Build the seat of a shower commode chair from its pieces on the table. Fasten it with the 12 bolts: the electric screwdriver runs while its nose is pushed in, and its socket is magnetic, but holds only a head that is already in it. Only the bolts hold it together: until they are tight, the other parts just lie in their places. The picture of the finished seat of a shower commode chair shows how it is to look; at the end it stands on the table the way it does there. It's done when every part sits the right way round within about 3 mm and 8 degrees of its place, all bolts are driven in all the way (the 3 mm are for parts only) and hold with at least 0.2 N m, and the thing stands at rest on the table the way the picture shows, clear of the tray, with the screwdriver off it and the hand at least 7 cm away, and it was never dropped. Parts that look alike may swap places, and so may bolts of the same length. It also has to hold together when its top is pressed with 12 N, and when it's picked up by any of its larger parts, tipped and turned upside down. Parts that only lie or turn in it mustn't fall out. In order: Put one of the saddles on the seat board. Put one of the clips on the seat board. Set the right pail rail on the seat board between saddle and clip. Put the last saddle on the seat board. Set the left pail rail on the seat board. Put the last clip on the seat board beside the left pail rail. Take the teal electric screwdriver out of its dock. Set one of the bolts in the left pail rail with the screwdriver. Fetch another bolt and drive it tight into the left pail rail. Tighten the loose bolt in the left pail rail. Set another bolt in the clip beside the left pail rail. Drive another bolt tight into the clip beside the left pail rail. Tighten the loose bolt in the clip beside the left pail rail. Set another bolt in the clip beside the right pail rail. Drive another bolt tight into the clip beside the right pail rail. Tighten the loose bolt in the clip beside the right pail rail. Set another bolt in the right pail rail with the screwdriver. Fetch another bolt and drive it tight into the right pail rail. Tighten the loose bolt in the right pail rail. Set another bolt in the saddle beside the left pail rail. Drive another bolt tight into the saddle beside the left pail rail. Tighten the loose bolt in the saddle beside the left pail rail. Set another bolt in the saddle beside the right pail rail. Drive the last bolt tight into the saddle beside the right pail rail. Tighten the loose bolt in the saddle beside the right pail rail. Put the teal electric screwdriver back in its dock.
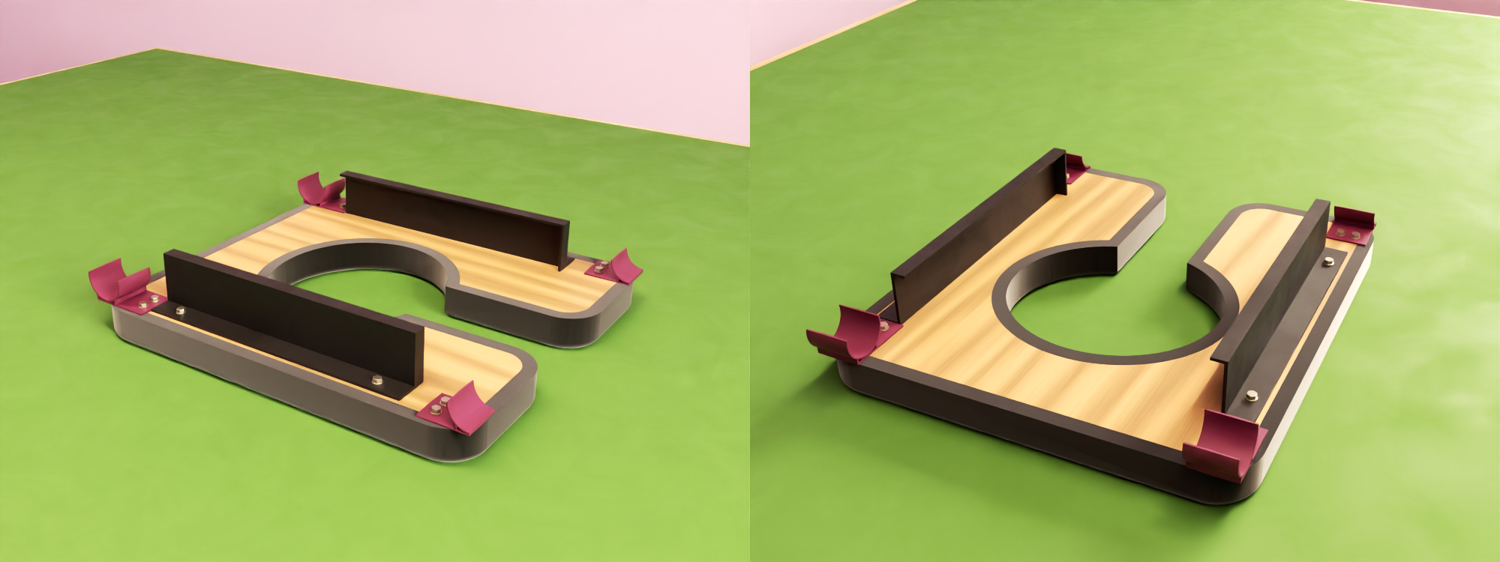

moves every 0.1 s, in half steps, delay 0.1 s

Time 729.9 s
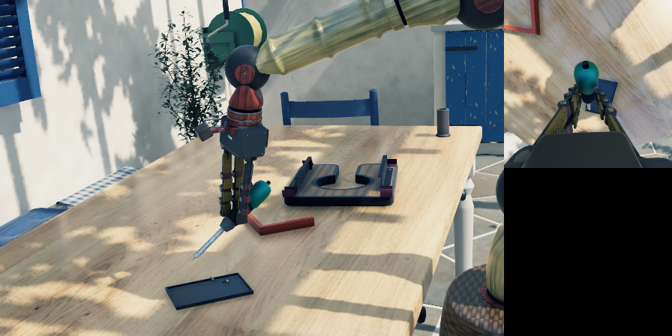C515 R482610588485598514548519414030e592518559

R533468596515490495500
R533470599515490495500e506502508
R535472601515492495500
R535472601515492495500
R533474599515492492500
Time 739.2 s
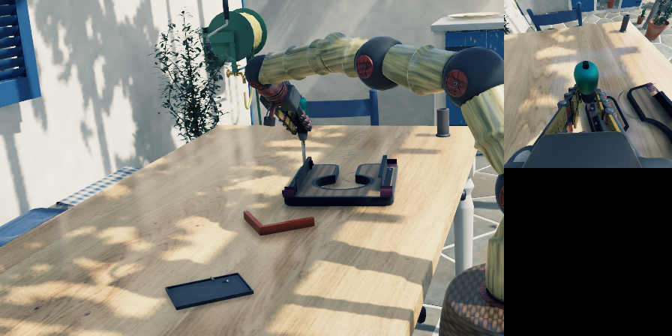C515 R523608755536565567588501452030e561551625

R500500497
R500500494
R503500494
R505500494
R506500497
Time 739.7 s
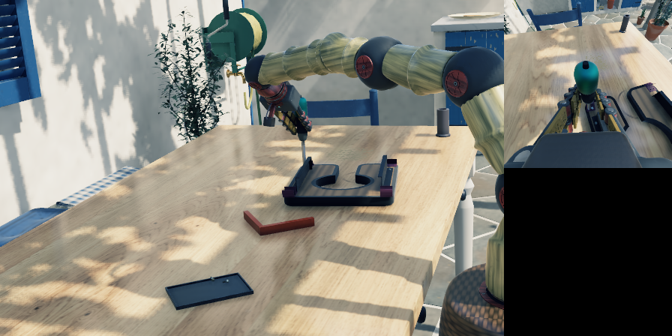C515 R523608755536565567588501452030e561551625

R504500498
R503500500
R500500500
hold
R500500497
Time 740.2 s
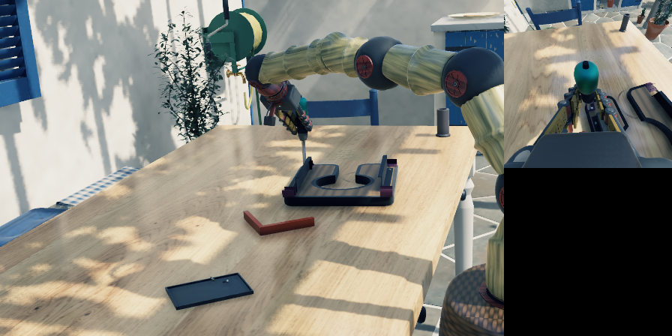C515 R523608755536566566588501452030e561551626

hold
R503500494
hold
hold
hold
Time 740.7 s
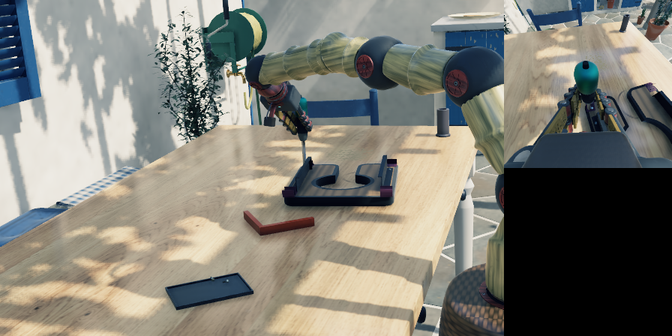C515 R523608755536565567588501452030e561551625

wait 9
R500498497
hold
R500498497
R498498496
hold
R500498494
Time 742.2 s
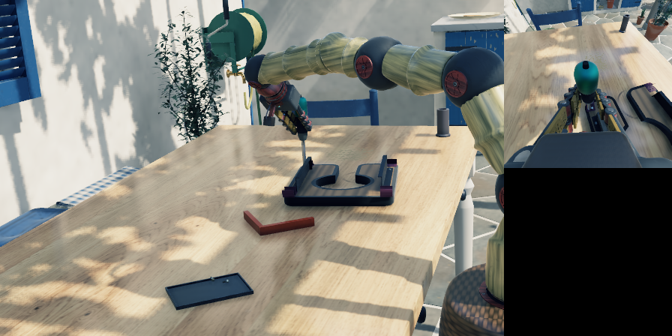C515 R523608755536565566588500452030e560551625

R503498494
R506496497
hold
R503496500
R500496500
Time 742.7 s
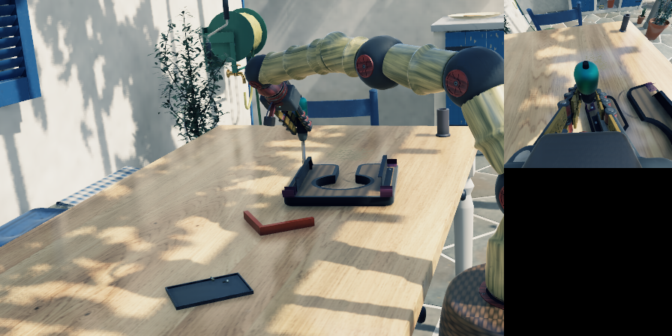C515 R523608755535566566588501452030e561551625

R499498499
hold
R498498496
R500498494
R501498496
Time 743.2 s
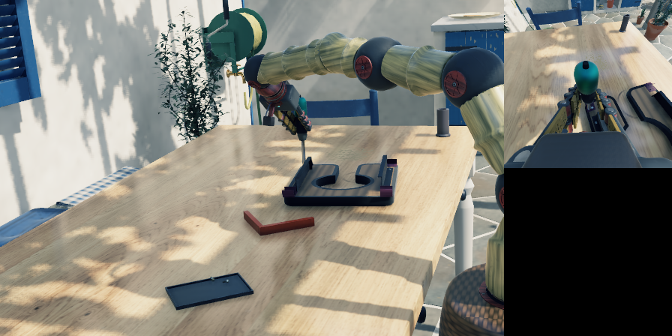C515 R523608755536566566588500452030e560551626

R504498498
hold
hold
hold
hold
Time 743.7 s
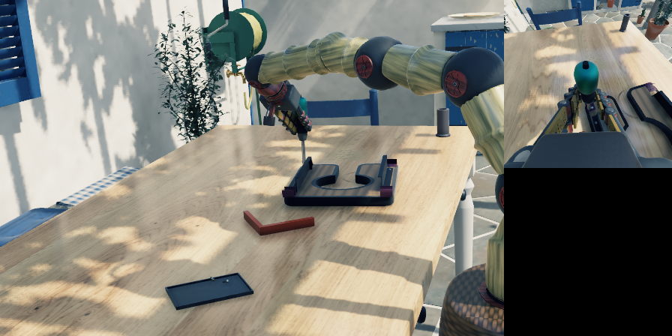C515 R523608755536566566588501452030e561551625

hold
hold
hold
hold
hold
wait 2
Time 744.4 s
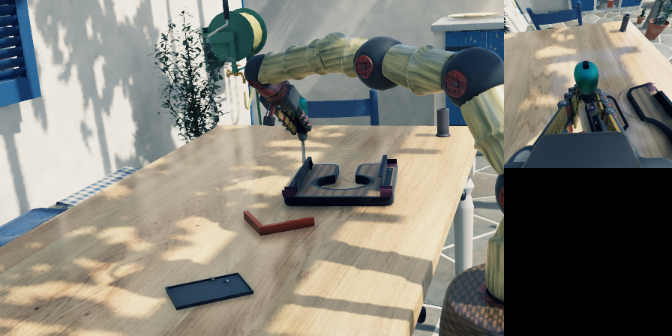C515 R523608755536566566588501452030e561551625

hold
R503500497
R504504498
R504504498
R504506498
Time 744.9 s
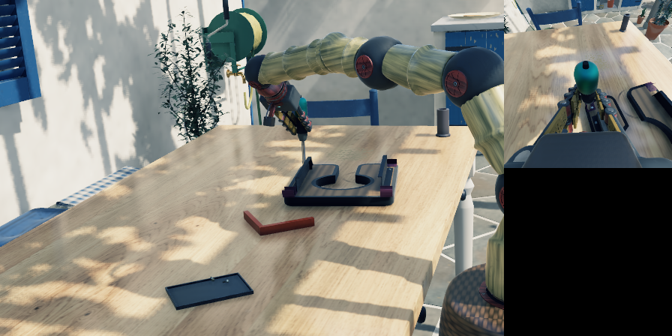C515 R523608755536566566588501452030e561551625

hold
R506504497
hold
hold
hold
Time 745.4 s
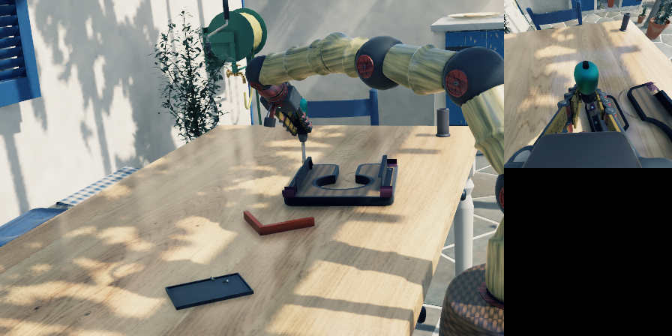C515 R523609755535566567588502452030e561551625

hold
hold
R503502497
R503500497
R501496499
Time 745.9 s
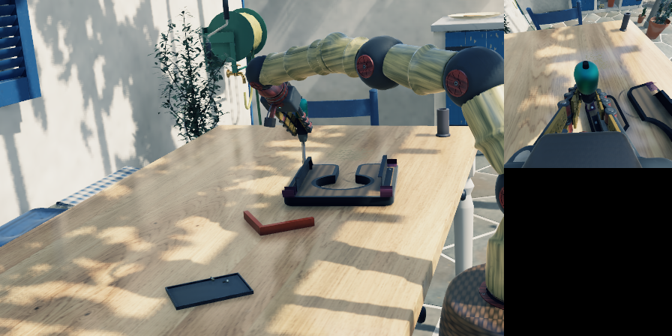C515 R523609755535566567588501452030e561551625

R501494499
hold
hold
hold
hold
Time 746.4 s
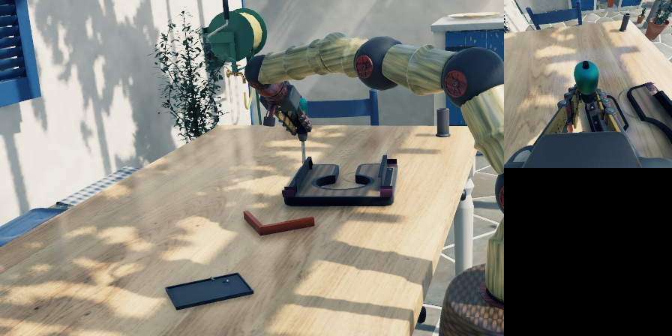C515 R523608755536566566588501452030e561551625

hold
R503498497
R503502497
R503504497
R503504497
R503504497
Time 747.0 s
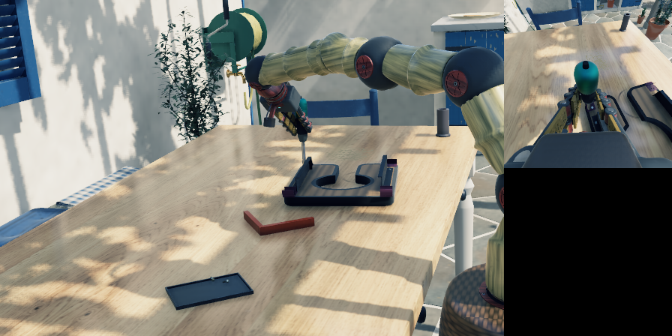C515 R523609755536566567588501452030e561551625

R503506497
hold
R503506497
R503506497
R503508497
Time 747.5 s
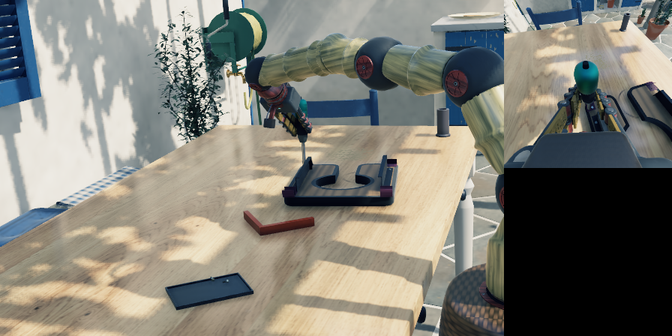C515 R523609755536565567588501452030e561551625

hold
hold
hold
hold
hold
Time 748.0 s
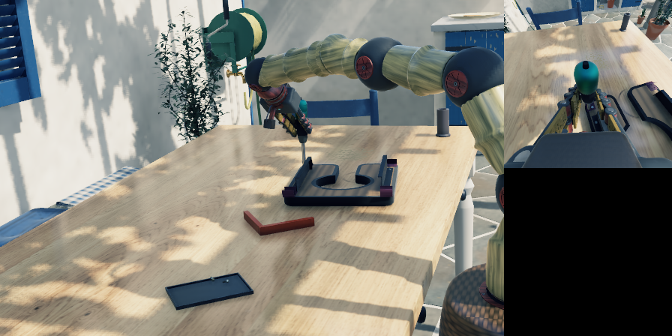C515 R523610755536565567588501452030e561551625

hold
hold
hold
hold
hold
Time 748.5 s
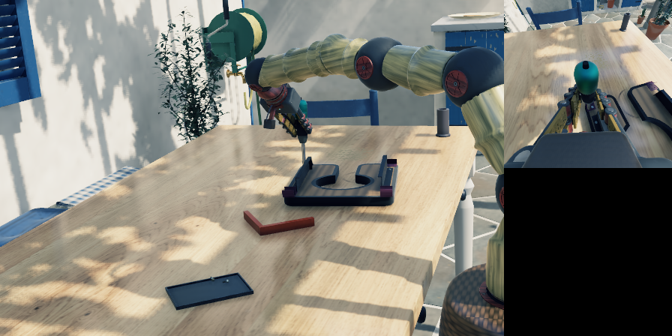C515 R523610755536565567588501452030e561552625

hold
hold
hold
R504504496500502500500
hold
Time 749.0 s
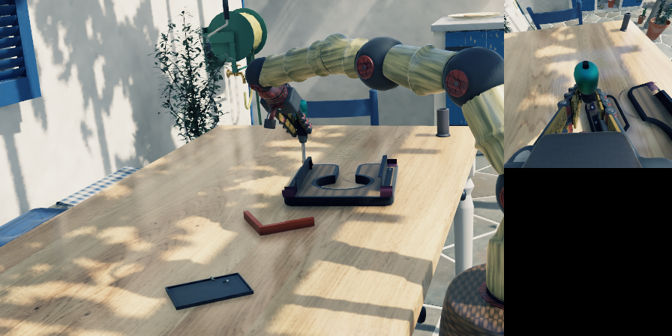C515 R523610755535565567588501452030e561551625

hold
hold
hold
hold
hold
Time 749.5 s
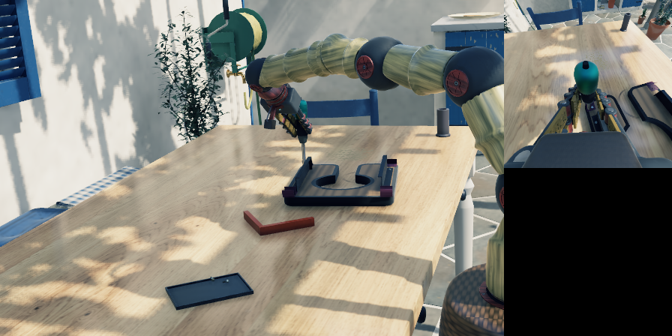C515 R523610755535565567588501452030e561551625

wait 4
R503502497
R501498499
R500494497500500500500
R498494493506500500500
R497496486513500498500
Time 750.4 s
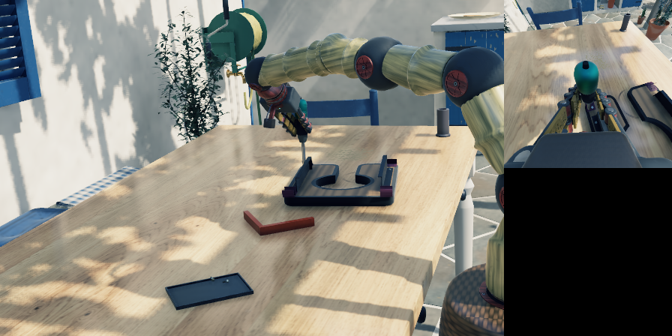C515 R523609755536565567588501452030e561551625

R496500477523500496500
R496504472528500496500
R495504468530500495500
R495504468528502493500
R495506468528502493500
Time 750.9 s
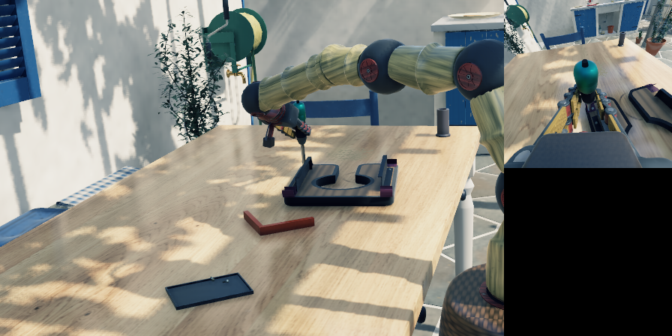C515 R521610749538545581588508454030e561552617

R495504470524500495500
R496498477515500498500
R498492485508502500500
R500486492
R501484496500500500500
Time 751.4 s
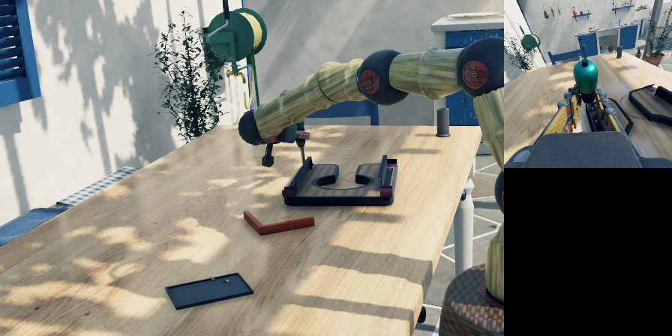C515 R520611743541529587588512455030e560556611

R503486497
hold
R500494497
hold
hold
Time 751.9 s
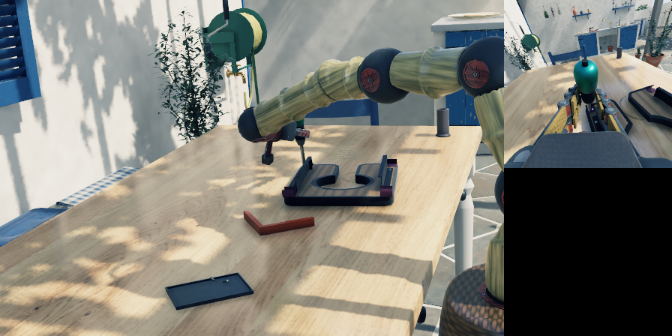C515 R520610743540529587588512455030e560555611

hold
R501494499499500501500
R503492503493500502500
R503490508489498503500
R505490513486498503500
R508488515483500503500
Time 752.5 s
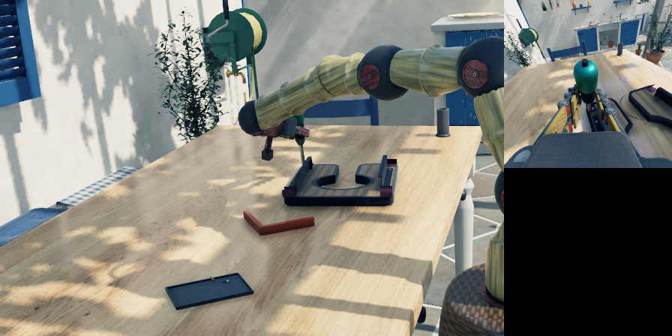C515 R520610745539535585589510455030e561554612

R508488515482500505500
R505486515482498505500
R506488514483498503500
R506488514483498503500
R505488515483498503500
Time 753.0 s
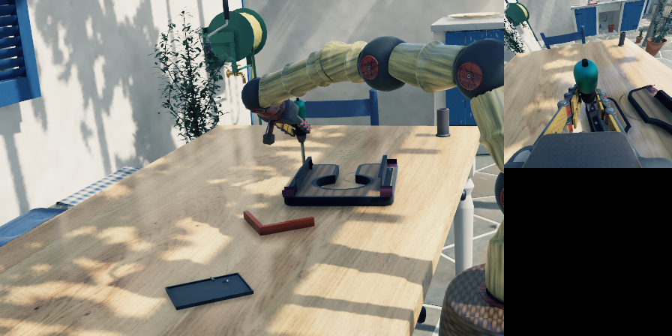C515 R522608750537550578589506454030e561550616

R505488515482498505500
R508488515482500505500
R508488512485500505500
R509488508487498505500
R513490504492498503500
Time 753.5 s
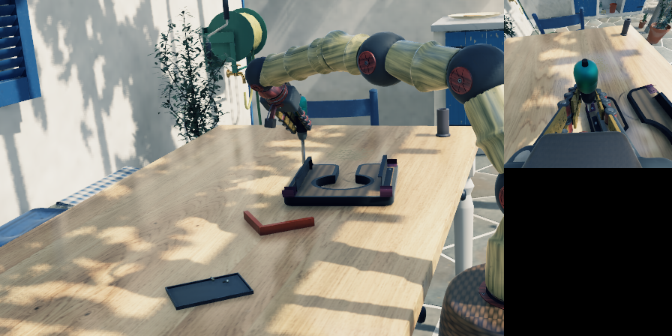C515 R523607754534564569589502454030e562549623

R515490498
R513494495
R508494494
R505496494
hold
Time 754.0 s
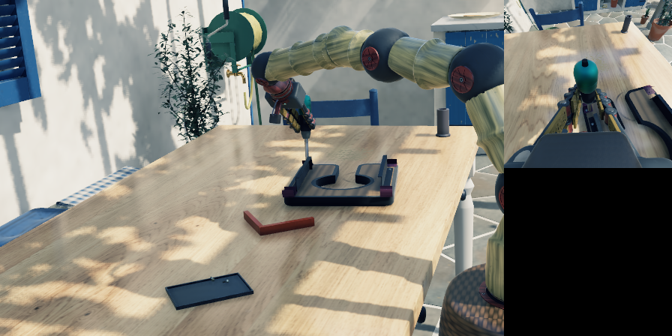C515 R526607755533566567589501455030e564547623

hold
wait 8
R501496499501500499500
R501496499504500498500
R500498497504500498500
R501498496504500498500
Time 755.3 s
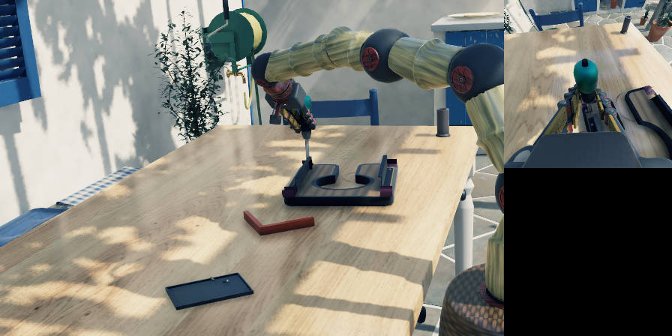C515 R526607755534565568589501455030e564547623

R501498496
R501500496
R503502497
R503502497
R503504497
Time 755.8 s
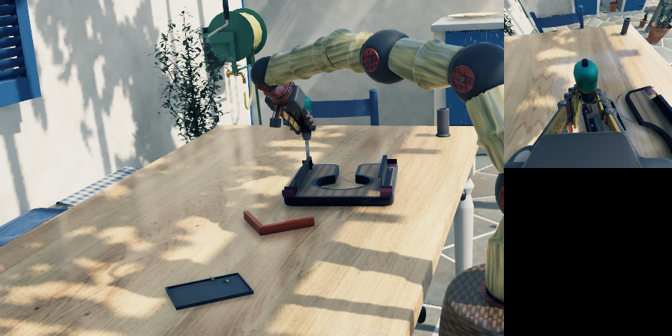C515 R526608755534563569589501455030e564548623

R503508497
hold
R503508497
R503508497
R503508497
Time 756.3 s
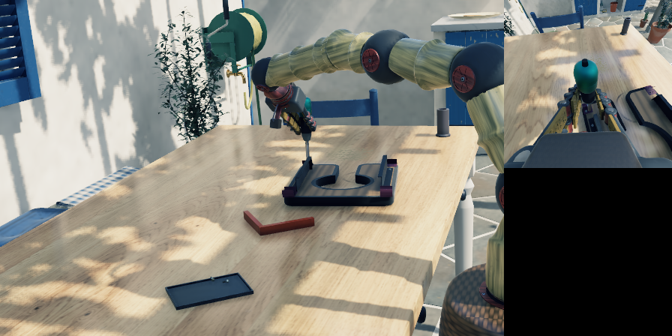C515 R526609755534563570589502455030e564548623

R503506497
R503508497
R503508497
hold
R504508496
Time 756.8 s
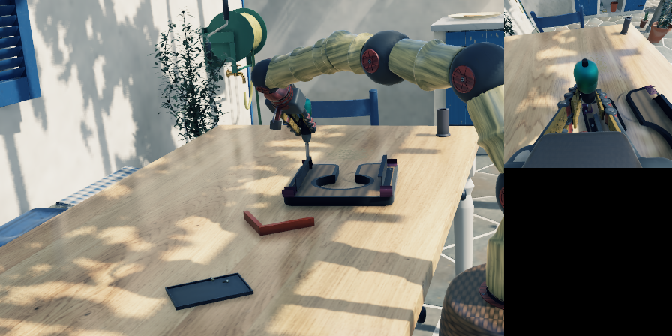C515 R526609755534563570589502455030e563548623

R504508496
hold
R503508497
hold
hold
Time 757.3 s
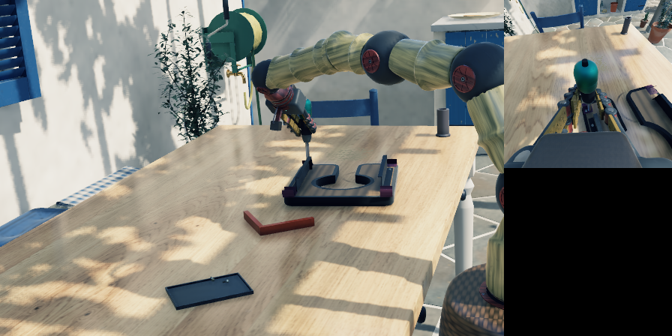C515 R526609755534563570589502455030e564548623

hold
hold
hold
hold
hold
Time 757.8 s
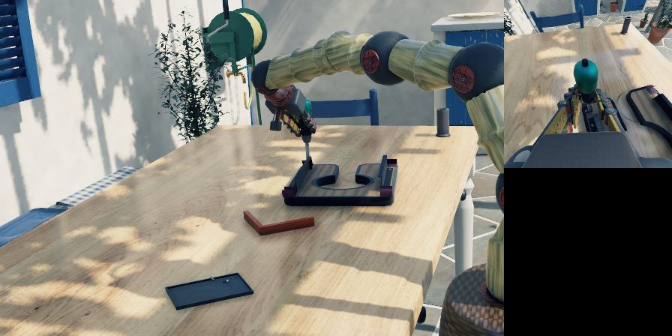C515 R526610755534563570589502455030e563548623

hold
hold
hold
hold
hold
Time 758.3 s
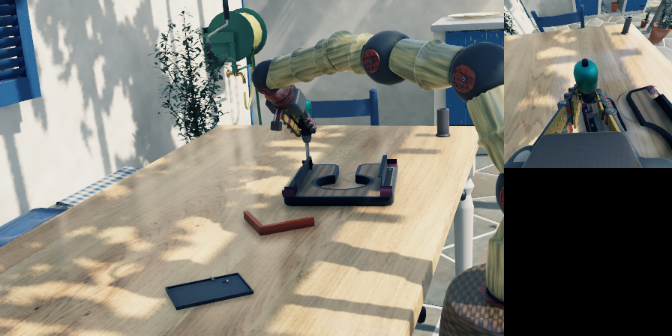C515 R526610755534563570589502455030e564548623

hold
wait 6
R503502497
R503498497
R507496498500502503500
R511496497503500508500
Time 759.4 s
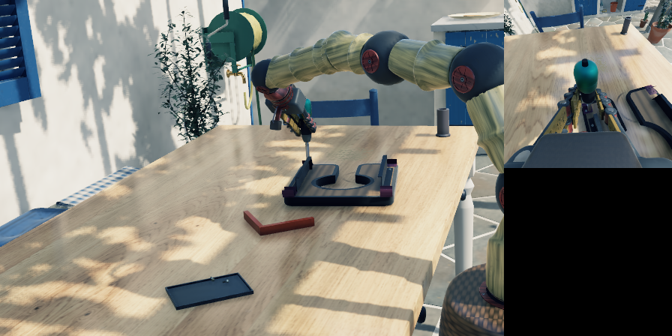C515 R526609755534563569589502455030e563548623

R521496495505500518500
R529502492507500525500
R534504490507502531500
R531504490508502529500
R531504490507502528500
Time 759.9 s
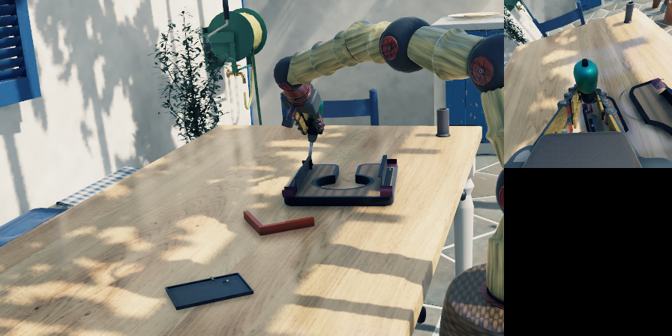C515 R532609753520565573587523456030e572542617

R529502492505502530500
R525498493504502523500
R517494494503502514500
R508488497
R506484497
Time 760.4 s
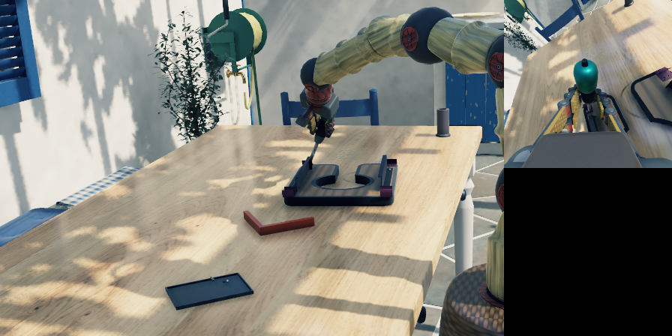C515 R538611752507565576580542456030e582538611

hold
hold
hold
R500492497
hold
hold
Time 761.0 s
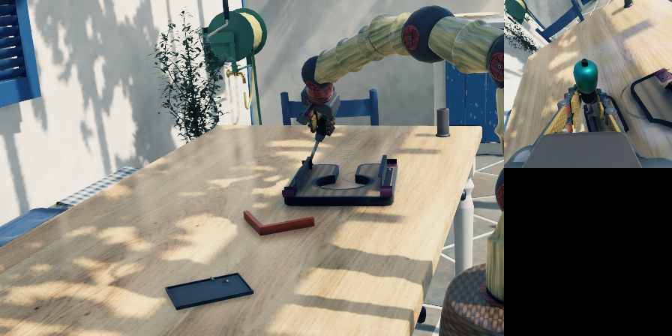C515 R538610752508565576580542456030e582537611

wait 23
R501492496
R501486496
R500474497500498500500
R497456497499496499500
R493440496494494495500
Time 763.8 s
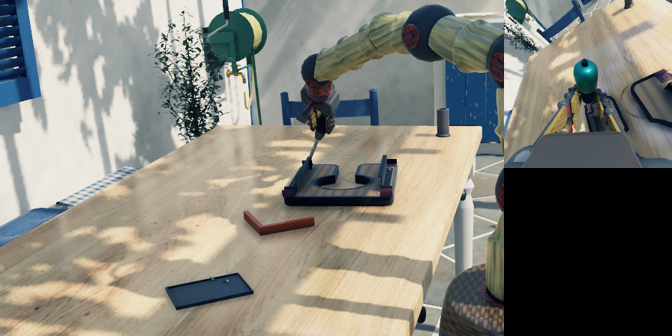C515 R538607752507565576580542457030e582536610

R481432491490486485500
R467434483482476475500
R452446469476468470500
R442458457472460466500
R436472443472456466500
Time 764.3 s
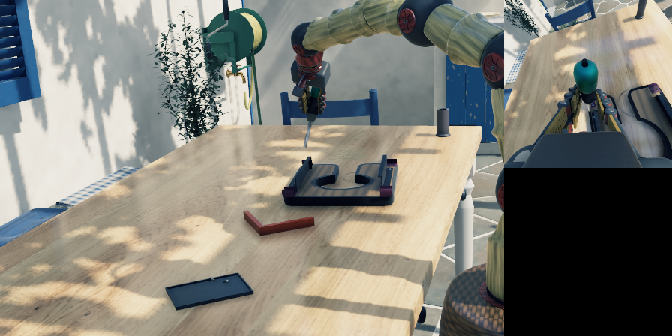C515 R529592748506575566593519470030e578528612

R433480432472454468500e464504510
R434488424472454474500
R435494420472454477500
R438502417474456478500
R442506416475456480500
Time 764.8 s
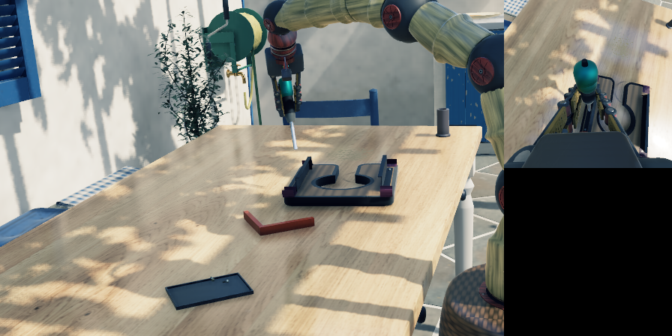C515 R513589732503587549600492506030e572526612

R442508416475454482500
R443506414475454485500
R446508411476456488500
R446508408477456489500
R450508407477456492500
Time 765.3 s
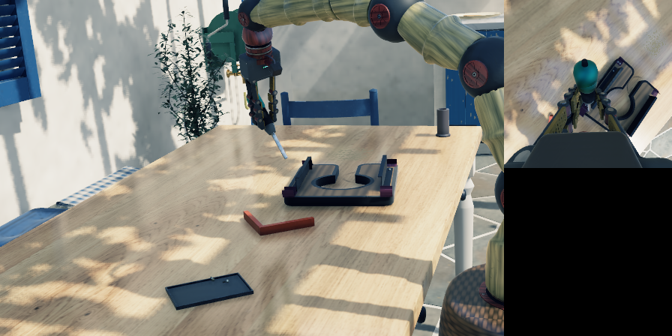C515 R497592710501595530586484548030e566526609

R451506405479456494500
R456508401479456497500
R457508397479454497500
R461508395477454498500
R464506395479456499500
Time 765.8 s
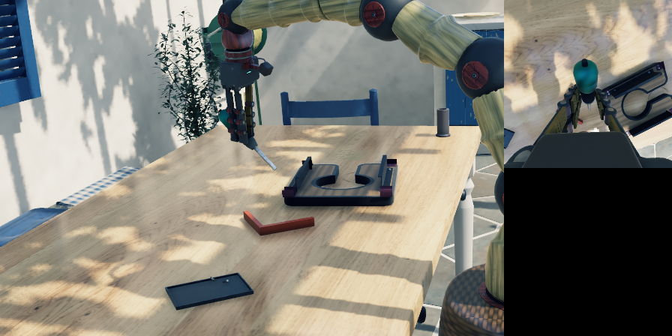C515 R484595684498599511558492581030e562524604

R467508395480456501500
R470506398479456502500e482510484
R470504398479454505500
R472504398478454506500
R476506393479452508500
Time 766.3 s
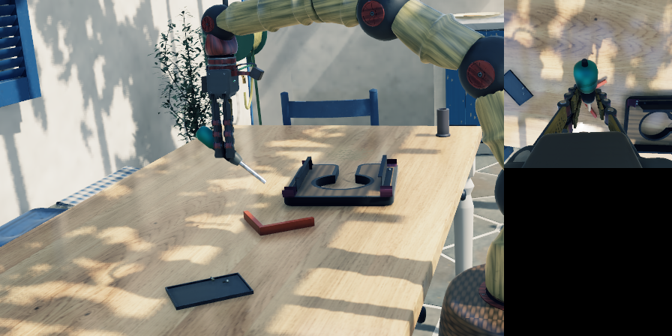C515 R474597658497600491520509598030e559523598

R479506390478452509500
R482502390479452511500
R485500393478452512500
R488500396477450516500
R492500394475450518500
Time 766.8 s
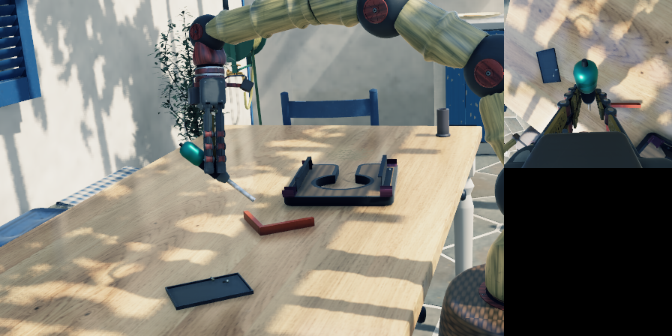C515 R467599627496595469470528591030e559521590

R496500393475448521500
R501498394475446524500
R504502399473446526500
R507504408471446528500
R511506418471446531500
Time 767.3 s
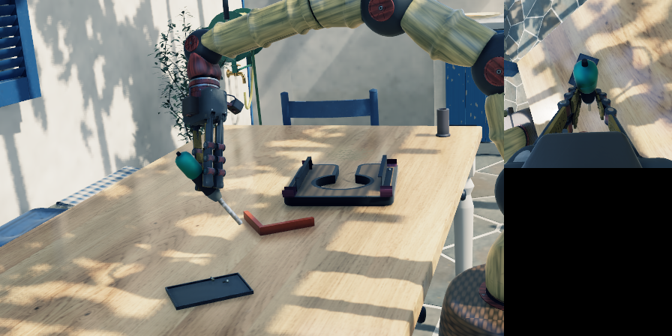C515 R466600602497586450430534562030e559520586

R517510429471446534500e490526499
R522514441472448536500
R524520457473454535500
R524526471476460532500
R522530482478466526500
